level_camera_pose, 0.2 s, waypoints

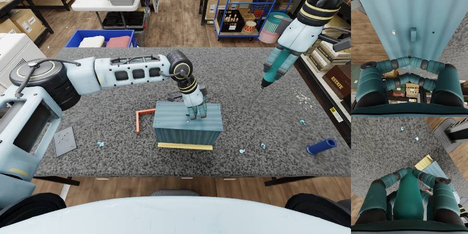R 289 279 332, 1 100 0, -71 0 -71, 8, tips 21 -11 129, 19 13 129, -19 7 128, -19 -8 128. L 101 457 306, 43 90 -10, 9 7 99, 0, tips 19 6 109, 19 -6 109, -19 -6 109, -19 6 109. Base. Head 0 58. Camera 1437, 0 85 53, 100 0 0
R572570333501600500429500429008t500500500i500500500m500500500r500500500 L525614327543590490509507599000t500500500i500500500m500500500r500500500 B500500500 E500500

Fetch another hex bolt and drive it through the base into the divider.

R572569333501600500429500429000t497522488i500467478m500472479r500528480 L523613328556583497506500600000t500497497i500505496m500506496r500494496
